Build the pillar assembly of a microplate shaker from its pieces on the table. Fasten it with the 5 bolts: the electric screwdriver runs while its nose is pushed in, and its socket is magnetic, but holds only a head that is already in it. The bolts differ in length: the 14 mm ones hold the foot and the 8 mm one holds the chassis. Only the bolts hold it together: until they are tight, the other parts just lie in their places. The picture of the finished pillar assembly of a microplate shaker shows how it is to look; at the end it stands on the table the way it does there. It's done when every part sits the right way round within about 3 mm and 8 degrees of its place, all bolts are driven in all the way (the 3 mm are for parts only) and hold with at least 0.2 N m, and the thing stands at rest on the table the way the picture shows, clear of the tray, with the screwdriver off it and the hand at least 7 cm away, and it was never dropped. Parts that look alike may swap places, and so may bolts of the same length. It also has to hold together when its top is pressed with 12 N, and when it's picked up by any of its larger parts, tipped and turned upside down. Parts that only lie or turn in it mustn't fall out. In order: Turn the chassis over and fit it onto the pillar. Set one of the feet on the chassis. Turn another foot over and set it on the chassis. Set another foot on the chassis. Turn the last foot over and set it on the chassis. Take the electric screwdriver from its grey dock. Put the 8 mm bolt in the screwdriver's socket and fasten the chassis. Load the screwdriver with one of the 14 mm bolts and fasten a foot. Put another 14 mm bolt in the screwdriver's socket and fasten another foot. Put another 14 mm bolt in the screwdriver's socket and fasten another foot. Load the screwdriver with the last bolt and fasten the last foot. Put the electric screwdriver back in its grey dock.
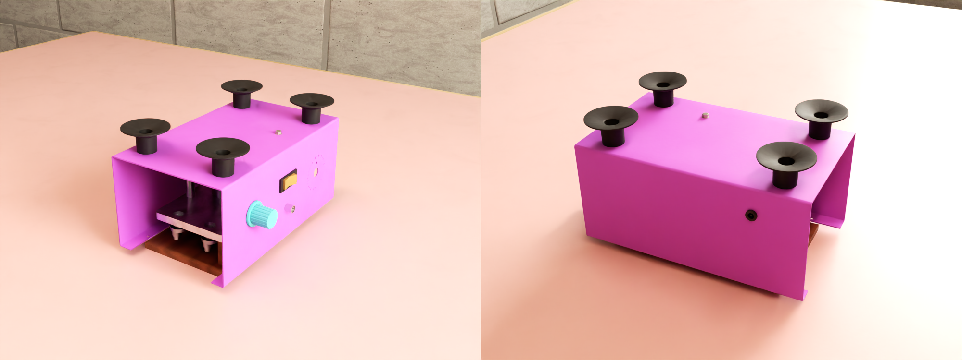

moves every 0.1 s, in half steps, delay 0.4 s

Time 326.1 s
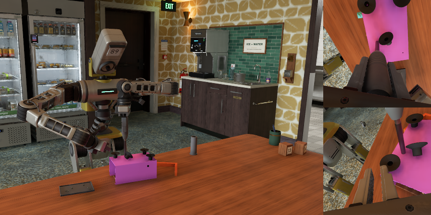C511 R437618607537549579586514451014e353567586 L458597614500600499498499400032e516549657

hold
hold
hold
hold
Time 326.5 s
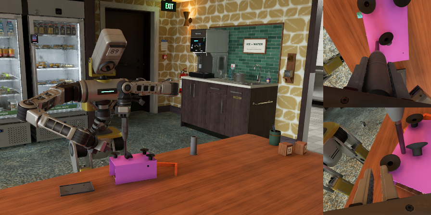C511 R437617607537549579586514451014e353567586 L458597614500600499498499400032e516550657

hold
L499514502
hold
hold
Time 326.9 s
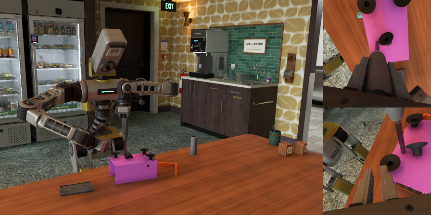C511 R437618607537549579586514451014e353567586 L458597614500600499498499400032e516550657

L497512500
hold
hold
L498512503
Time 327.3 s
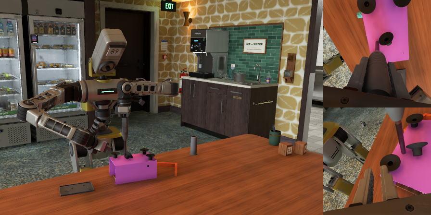C511 R437618607537549579586514451014e353567586 L458597614500600499498499400032e516550657

hold
hold
hold
hold
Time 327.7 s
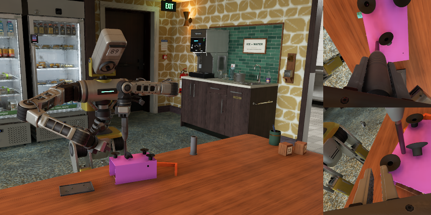C511 R437618607537549579586514451014e353567586 L458597614500600499498499400032e515549657

hold
hold
hold
hold
